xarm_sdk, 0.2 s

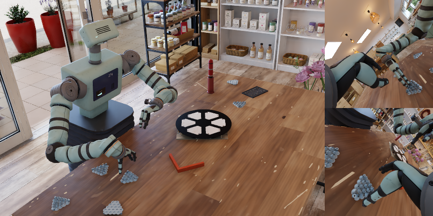R 471 -267 72, -1 1 -100, -12 99 1, 81, tips 13 -10 103, 18 89 104, 3 90 105. L 466 -123 202, 6 -62 -78, -17 76 -62, 18, tips 13 -18 105, 13 -61 105, 5 -37 62. Base. Camera 1355 -1093 1007, -54 69 -48, 81 59 -7
right.set_servo_cartesian([470.8, -266.6, 71.9, 179.5, -0.2, -172.9])
right.set_gripper_position(850)
right.move_thumb(12.7, -10.4, 103.3)
right.move_index(17.8, 89.1, 104.2)
right.move_middle(3.4, 89.6, 105.2)
left.set_servo_cartesian([465.6, -123.3, 202.2, -141.3, -3.7, -170.1])
left.set_gripper_position(192)
left.move_thumb(12.6, -17.8, 104.6)
left.move_index(12.7, -60.7, 105.5)
left.move_middle(5.5, -36.6, 62.3)
base.move(0.0, 0.0, 0.0)

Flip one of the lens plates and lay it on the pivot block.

right.set_servo_cartesian([465.8, -267.7, 52.5, 179.6, 0.2, -163.7])
right.move_thumb(12.6, -10.2, 103.3)
right.move_index(17.8, 89.0, 104.3)
right.move_middle(3.4, 89.4, 105.3)
left.set_servo_cartesian([459.3, -166.4, 191.4, -138.3, -1.9, -175.3])
left.move_thumb(12.5, -17.6, 104.3)
left.move_index(12.6, -60.8, 105.5)
left.move_middle(5.4, -36.7, 62.1)
